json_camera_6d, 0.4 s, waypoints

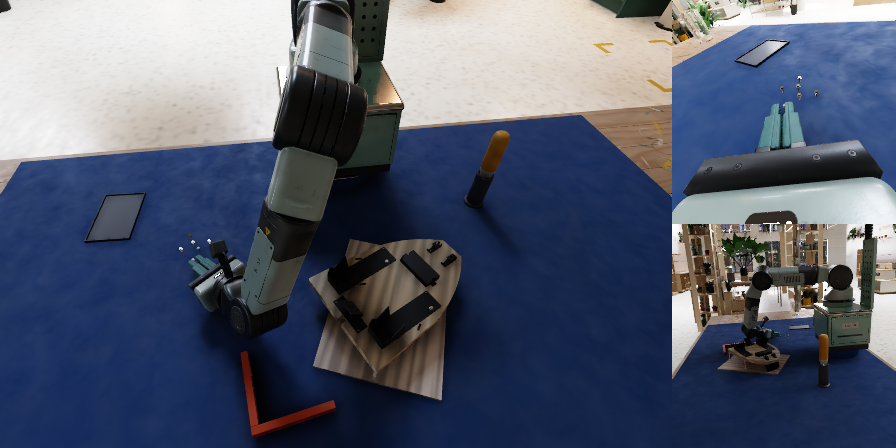R -281 84 730, -69 -27 67, 68 -54 49, 6. Camera 633, 2 -66 -75
{"arm": {"position": [-0.281, 0.084, 0.730], "rotation": [-0.232, -0.798, -0.556, 0.683, -0.541, 0.491], "gripper": 0.006}}

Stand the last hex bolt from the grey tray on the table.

{"arm": {"position": [-0.281, 0.084, 0.730], "rotation": [-0.232, -0.798, -0.556, 0.683, -0.541, 0.491], "gripper": 0.018}}
